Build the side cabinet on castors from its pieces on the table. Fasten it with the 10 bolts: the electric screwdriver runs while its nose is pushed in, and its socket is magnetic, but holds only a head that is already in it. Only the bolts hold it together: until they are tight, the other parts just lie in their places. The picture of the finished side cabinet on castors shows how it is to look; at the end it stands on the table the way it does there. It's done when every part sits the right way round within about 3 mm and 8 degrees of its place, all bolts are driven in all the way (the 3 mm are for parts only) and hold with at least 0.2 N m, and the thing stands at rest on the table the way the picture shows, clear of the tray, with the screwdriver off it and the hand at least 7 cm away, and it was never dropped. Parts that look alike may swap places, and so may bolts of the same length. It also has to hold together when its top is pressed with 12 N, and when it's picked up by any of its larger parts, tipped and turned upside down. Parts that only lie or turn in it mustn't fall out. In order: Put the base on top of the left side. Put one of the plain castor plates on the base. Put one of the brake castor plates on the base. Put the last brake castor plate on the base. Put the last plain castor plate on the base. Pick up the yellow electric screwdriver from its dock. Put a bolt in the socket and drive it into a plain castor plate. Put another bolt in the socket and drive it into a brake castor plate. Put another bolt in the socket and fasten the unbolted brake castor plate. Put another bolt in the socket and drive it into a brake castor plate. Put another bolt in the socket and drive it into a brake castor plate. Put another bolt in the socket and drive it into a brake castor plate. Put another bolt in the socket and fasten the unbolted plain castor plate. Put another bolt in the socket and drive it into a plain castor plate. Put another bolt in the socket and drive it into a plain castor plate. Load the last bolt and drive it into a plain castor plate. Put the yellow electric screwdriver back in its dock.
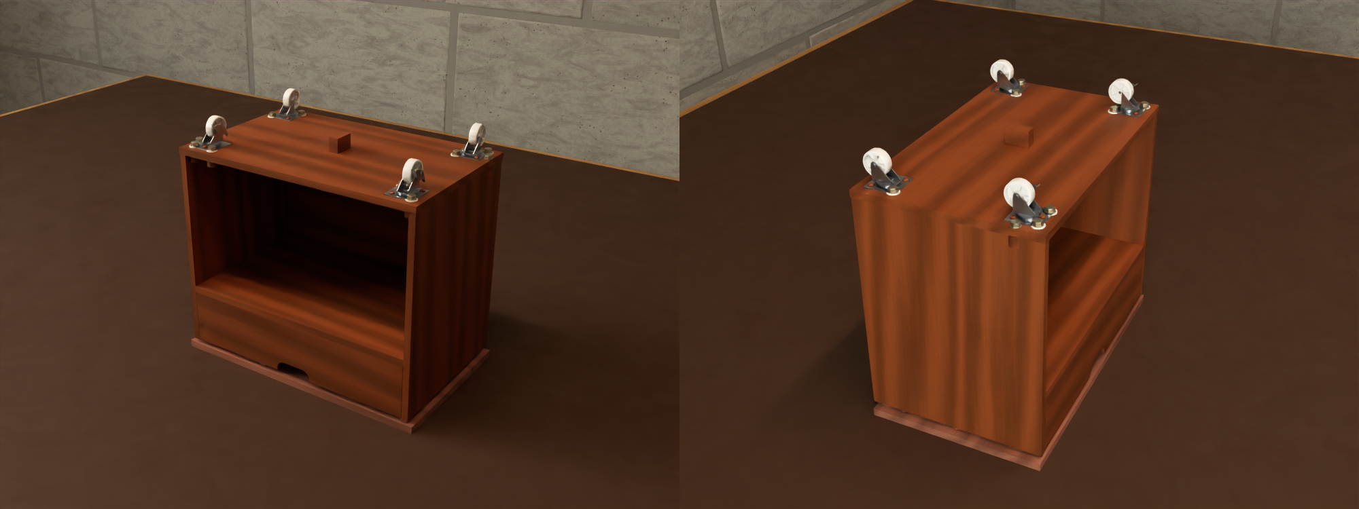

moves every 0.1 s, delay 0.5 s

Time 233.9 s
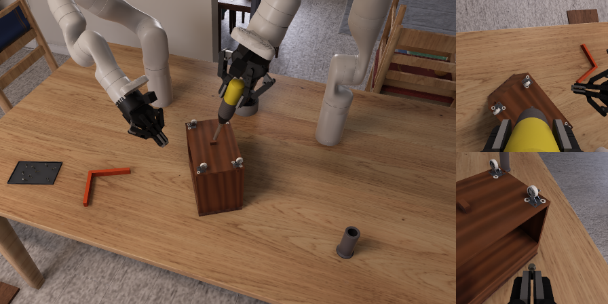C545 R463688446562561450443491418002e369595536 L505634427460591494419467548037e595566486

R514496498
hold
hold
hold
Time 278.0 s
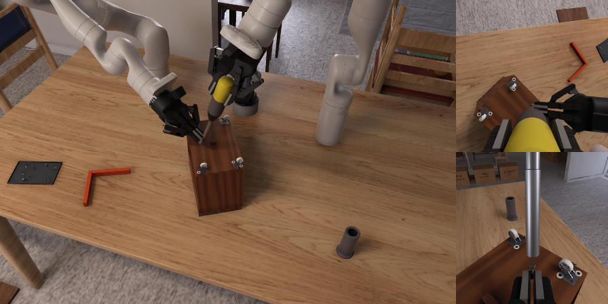C545 R487681443570543444437501422002e368606515 L501635429457590495422466552037e595566485

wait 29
R500499500
hold
R500498499
hold
R501498499
R501497499
R501496499
R501496499
R501496499
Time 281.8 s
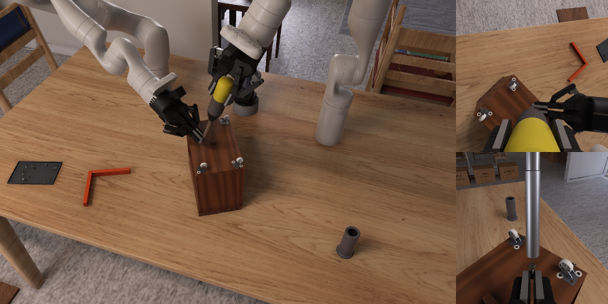C545 R487681442570543444437501422002e368606515 L501635429457590495422466552037e595566485

R502496499
R502495499499500500500
R502495499
R501495499
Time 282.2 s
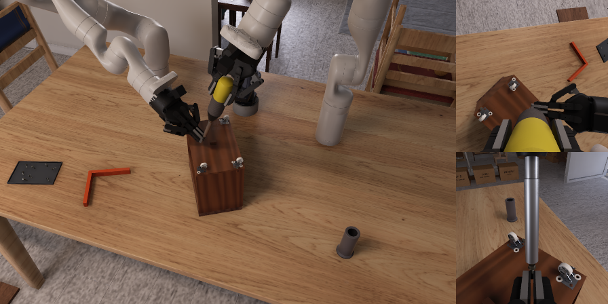C545 R487680442570543444437501422002e369605516 L501635429457590495422466552037e595566485

R501494498
R502494498
R502495498
hold
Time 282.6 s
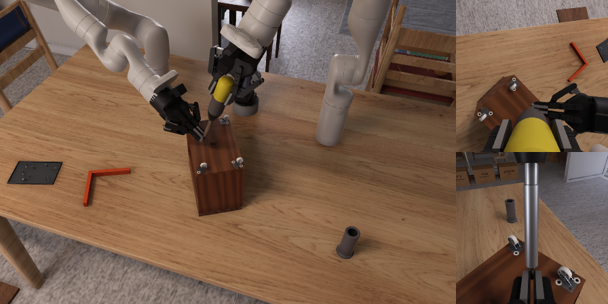C545 R487678442570544444437500422003e370603516 L501634429457590495422466552037e595566485

hold
R500498499
R499500499
R500501500
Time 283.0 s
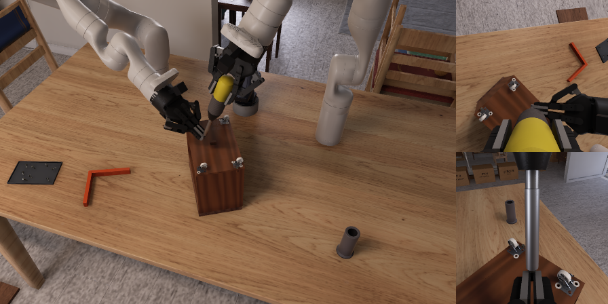C545 R488677441570544443437500422003e371602517 L501634428457590495422466552037e595566485

R500501500
R500501500
hold
hold
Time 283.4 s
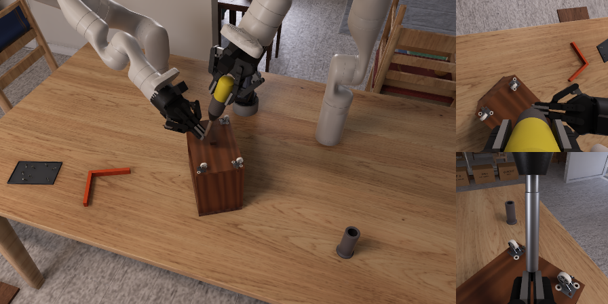C545 R488677441570544443437500422003e371602517 L502634428457590495422466552037e595566485

hold
hold
hold
hold
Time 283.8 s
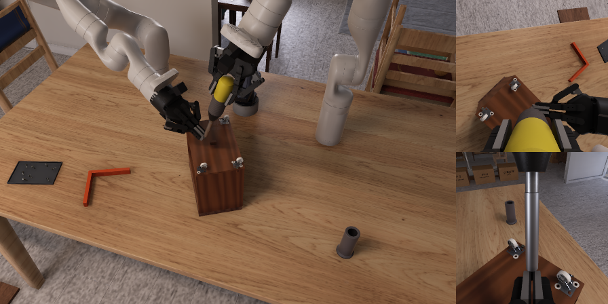C545 R488677441570543443437500422001e370603517 L501634428458590494422466552037e595566485

hold
hold
hold
hold
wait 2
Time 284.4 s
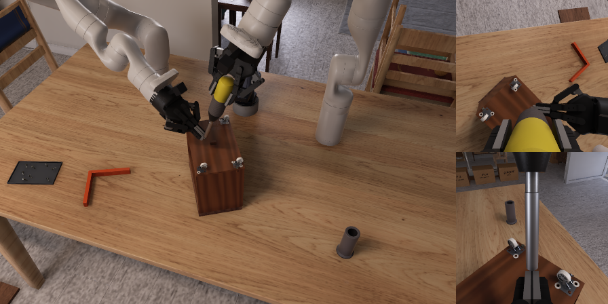C545 R488677441570543443437500422000e370603517 L502634428458590494421467552037e595566485

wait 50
R501500499500500500514
R501500499500500500511
R500500500
hold
hold
R498501502
R496501504
R491499508
R485498512501500499500
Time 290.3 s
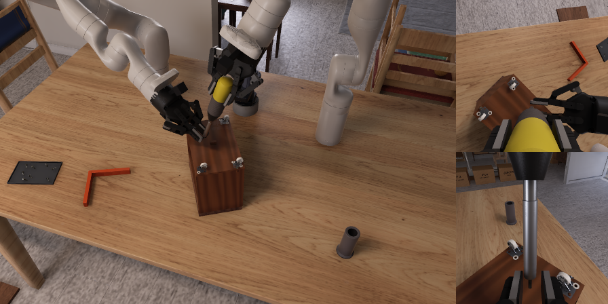C545 R488677441570543443437500422017e371603516 L501635429457590495422466552037e595566485

R476498509505502498500 L499499503500501500500
R470499503509504497500 L496499508499502499500
R465500494514507496500 L490500519496505498500
R462504486519510494500 L485500529494508496500
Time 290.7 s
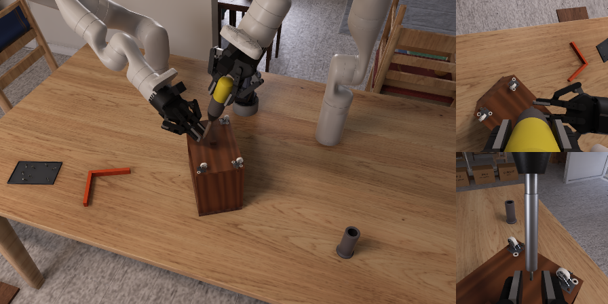C545 R486677442570543443437500422017e370603518 L501635429457590495422466552037e595566485

R458507479522513493500 L482499537493510495500
R456509476523514493500 L481497541492511495500
R456509476523514494500 L479498543492512495500
R457511477522515495492 L479500543493512495500
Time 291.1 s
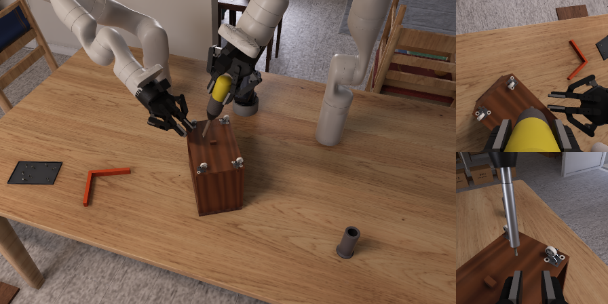C545 R475677445569546444434509426017e364603529 L500635431458591495423467554037e595566485

R457512478521516495500 L479502541493512495500
R455512479521517495500 L478503541493512495500
R454512480521518496500 L480507538494511495500
R456512483520518496500 L483511531495509495500
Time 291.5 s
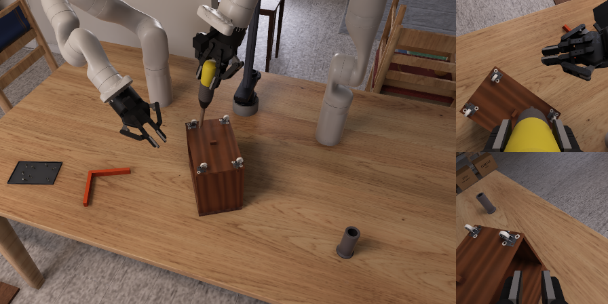C545 R457680436564557448424537447017e367598535 L492635447464593491430480569037e592565488

R456513485519519497500 L489513520497506497500
R455515487519519497500 L494514511499504499500
R455515490519520498500 L498510503
R453517494519521498500 L500506501
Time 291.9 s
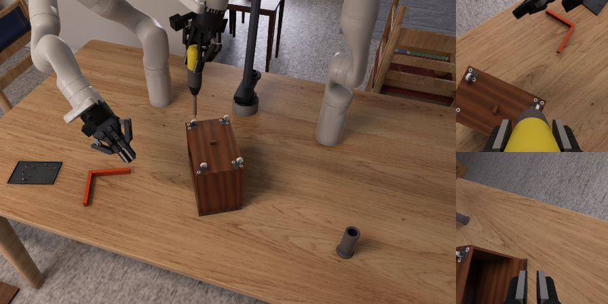C545 R438685426557568454419556482008e375591530 L482637465470595487443494582037e585566486

R453516497517521498500 L500502500
R452517502517522499500
R454517506516522500500
R457518509516522500500
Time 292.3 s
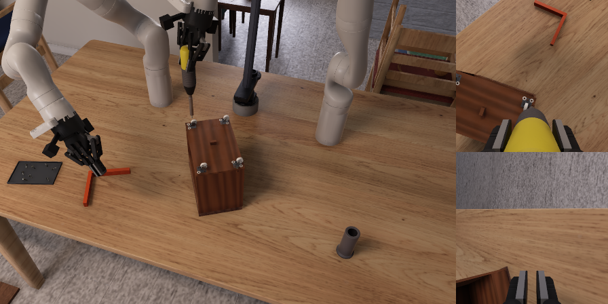C545 R419691420549578461423560522008e382590521 L478643473473595485449499586037e578568484

R456520513515523500500
R457519517514523501500
R458519521514524502500
R462521525514524502500
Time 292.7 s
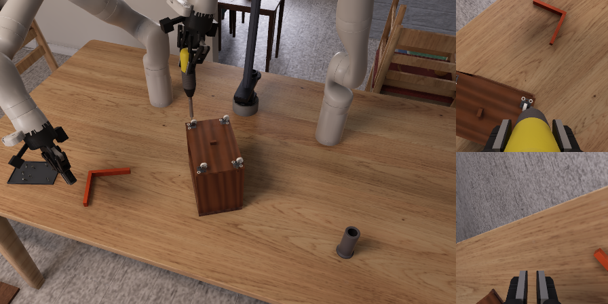C545 R398697419539586468438550560008e385592513 L478644473473595485450499586037e578568484

R463521529513524503500
R465520533512525503500
R470518534511525504500
R472517537510525505500
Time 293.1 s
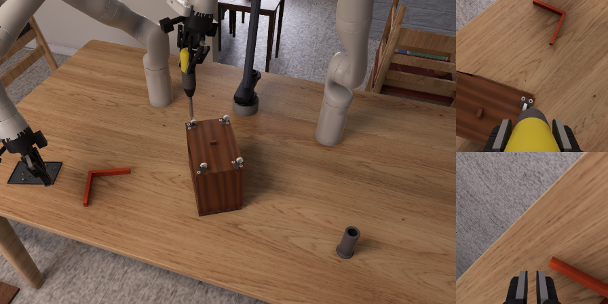C545 R379706426529593476464534587008e386595508 L478644473473595485449499586037e578568484

R475518538509525505500
R477520540509525505500
R481521539508524505500e505499496
R483520537507523506500
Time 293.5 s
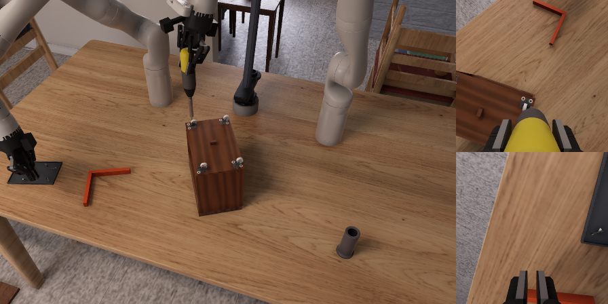C545 R365713436520597484494517598008e387596505 L478644473473595485450499586037e578568484

R487517530506519505500
R493512520504513504500
R497506510502506503500
hold
